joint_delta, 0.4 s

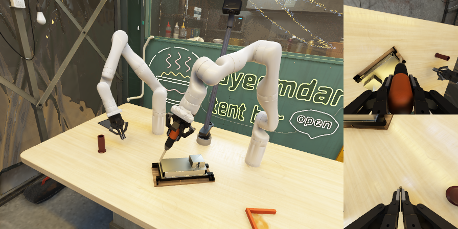R joints -69 40 -35 122 -7 39 96, 339 -426 836, 8 50 -86, 80 -55 -24, 2. L joints 27 30 -3 71 -19 73 -26, 499 -22 1061, -6 -34 -94, 4 -94 34, 35. Camera 1173 251 1484, -83 -36 -42, -43 90 8

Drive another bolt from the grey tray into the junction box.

R552574412494463446530498 L514553465448496474580491
